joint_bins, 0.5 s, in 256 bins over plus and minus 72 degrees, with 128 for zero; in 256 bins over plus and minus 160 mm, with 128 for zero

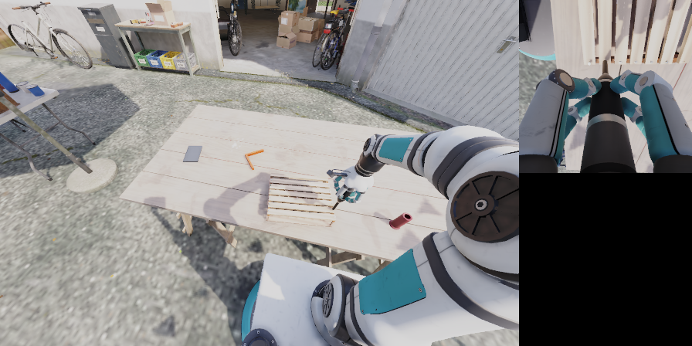R joints 8 2 126 2 51 38, 454 -50 983, 1 2 -100, 68 -73 0, 29, tips 0 -22 145, 22 -7 145, 13 19 145, -13 18 144, -21 -6 145. Torso joints 637. Base. Head 13 51. Camera 15 204 1578, 61 14 -78, 22 -97 0

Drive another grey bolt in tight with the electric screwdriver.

129 129 127 128 128 127 23 128 128 128 129 128 130 127 128 128 128 129 129 128 128 128 128 128 128 128 128 128
